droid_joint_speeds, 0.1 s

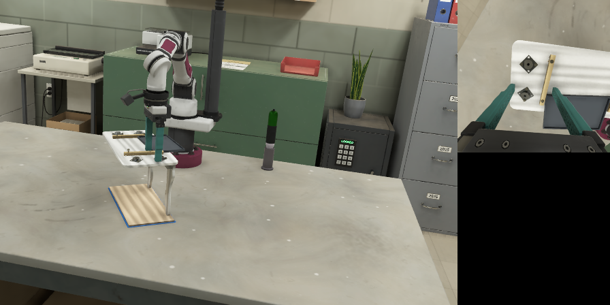R joints -7 45 57 -28 94 -148, 511 58 207, -1 -1 -100, -81 -59 1, 80. Camera 1778 473 669, -94 -15 -32, -19 98 9

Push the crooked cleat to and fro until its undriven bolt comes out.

[0.00, -0.01, -0.06, -0.03, 0.08, -0.03, 0.00]
